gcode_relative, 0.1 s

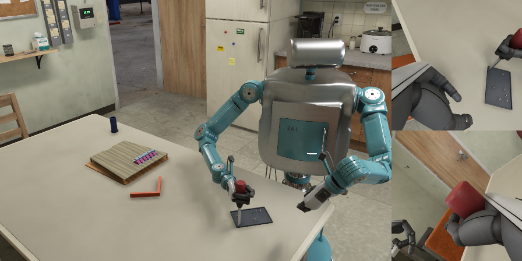R 504 -124 148, 13 99 -2, 99 -13 -6, 0, tips 35 65 102, 20 39 66, 5 39 65. L 510 35 178, -66 -34 -68, -74 44 50, 14, tips 15 -26 124, 15 -68 125, 7 -44 74. Base. Camera 1511 18 899, -85 -31 -43, -33 94 -3

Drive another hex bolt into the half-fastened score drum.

T1 G91 G1 X-5.4 Y-0.5 Z0.2 A0.0 B-0.1 C4.0 S0.0
T2 G91 G1 X0.0 Y0.0 Z0.0 A0.0 B0.0 C0.0 S14.2
